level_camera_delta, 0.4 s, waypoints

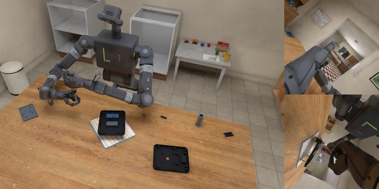R -350 979 1024, 77 19 -61, 62 0 78, 0, tips 17 39 106, 19 51 108, 7 45 63, -10 43 56, -22 42 51. L -398 758 1066, -69 -12 71, 69 16 70, 0, tips 66 -95 79, 22 -44 79, 5 -41 77, -11 -41 76, -29 -47 75. Base. Camera 1126, 5 65 76, 100 -7 0

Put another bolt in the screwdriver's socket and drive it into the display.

R499491500t503520486i505481483m500500500r500500501l500500500 L500500500499500500500t499499501i501500496m500499496r500500496l500500499 B500500500
